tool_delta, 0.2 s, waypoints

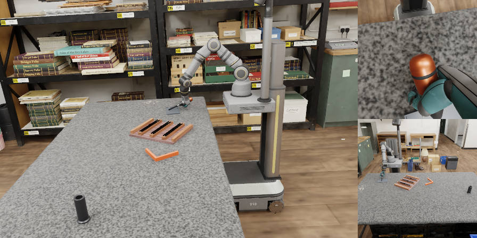R -6 713 2135, -37 60 71, 42 79 -45, 0, tips 13 31 102, 17 37 103, 5 37 101. Base. Camera 743, -2 36 93, 100 6 0

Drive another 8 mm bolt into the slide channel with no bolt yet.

R504501498500500500500t504519492i498485491m499499499
